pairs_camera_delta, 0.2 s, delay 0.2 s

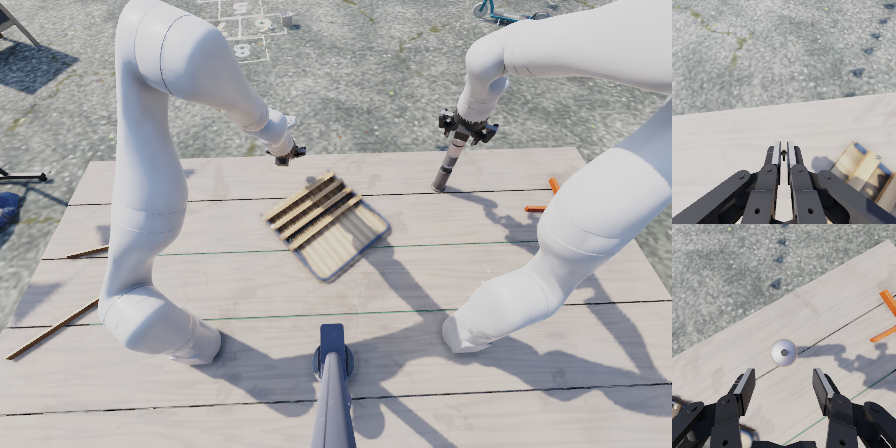R 334 -235 799, 20 16 97, 88 40 -25, 63. L -151 -224 976, 3 0 100, 100 6 -3, 6. Camera 811, 0 -52 -85

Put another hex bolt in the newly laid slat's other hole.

R: position x=+0 y=+0 z=+0 | L: position x=+68 y=+24 z=-10 rotation rx=+10.2 ry=+14.0 rz=+17.2 grip=-1
